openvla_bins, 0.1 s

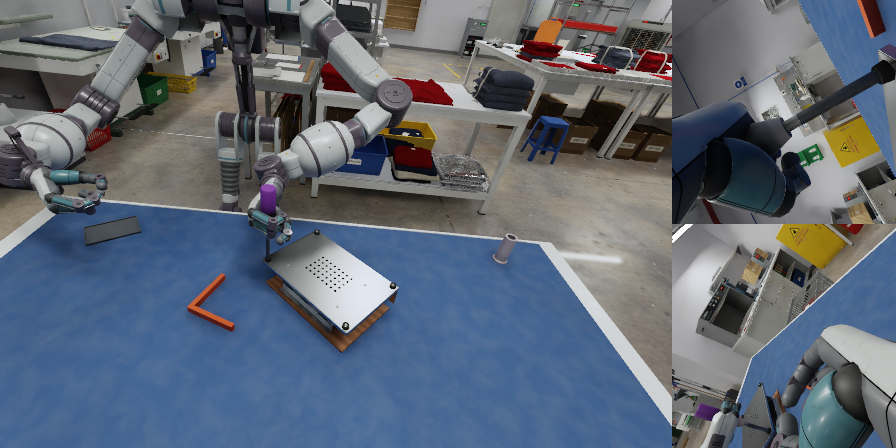R -545 -78 770, 96 -4 27, 20 77 -61, 0, tips 24 43 133, 27 73 135, 9 54 92. L -105 20 751, 72 50 -48, 67 -31 68, 0, tips 48 -74 129, 29 -47 85, 8 -47 83. Base. Camera 1461, 10 -80 -60

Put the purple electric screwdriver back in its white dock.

128 128 128 128 128 128 0 128 128 128 128 128 128 128 128 128 128 127 128 128 128 128 0 128 128 128 128 128 128 128 128 128 128 128 128
